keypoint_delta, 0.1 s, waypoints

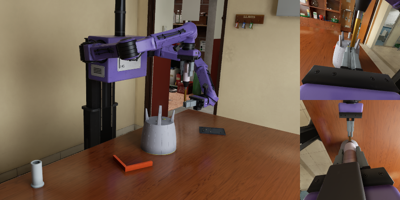R 197 259 1533, 1 100 0, 80 -1 -60, 35. L 208 424 1537, -75 1 -66, -66 0 75, 3. Base. Camera 619, 1 26 97, 100 -4 0

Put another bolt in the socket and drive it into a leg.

R500497500506500495491500507 L499501500498496504504496497 B500500500
